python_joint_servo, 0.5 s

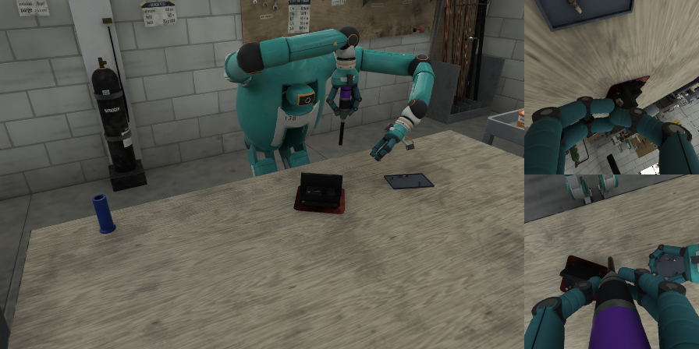R joints 122 44 -72 97 109 -94 4, 440 -1 269, -3 4 -100, 21 98 3, 21, tips 0 -20 145, 12 16 146, -12 20 145. L joints 83 73 -75 102 -50 37 -12, 506 106 93, 8 -77 -64, 83 -31 47, 0, tips 0 6 129, 12 -5 130, -12 -4 129. Torso joints 421. Base. Camera 1411 -722 664, -81 35 -47, 41 91 -3
right.servo_j([2.137, 0.765, -1.248, 1.698, 1.898, -1.641, 0.074])
right.gripper.move(0.021)
right.move_thumb(0.000, -0.020, 0.145)
right.move_index(0.012, 0.016, 0.146)
right.move_middle(-0.012, 0.020, 0.145)
left.servo_j([1.444, 1.269, -1.318, 1.785, -0.876, 0.649, -0.205])
left.gripper.move(0.000)
left.move_thumb(0.000, 0.006, 0.129)
left.move_index(0.012, -0.005, 0.130)
left.move_middle(-0.012, -0.004, 0.129)
torso.move(0.421)
base.move(0.000, 0.000, 0.000)

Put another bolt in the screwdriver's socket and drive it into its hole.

right.servo_j([2.148, 0.769, -1.243, 1.698, 1.902, -1.648, 0.075])
right.gripper.move(0.006)
right.move_thumb(0.000, 0.008, 0.132)
right.move_index(0.012, -0.004, 0.137)
right.move_middle(-0.012, -0.006, 0.133)
left.servo_j([1.088, 1.211, -0.961, 1.816, -0.717, 0.682, -1.092])
left.move_thumb(0.000, 0.005, 0.128)
left.move_index(0.012, -0.004, 0.129)
torso.move(0.418)
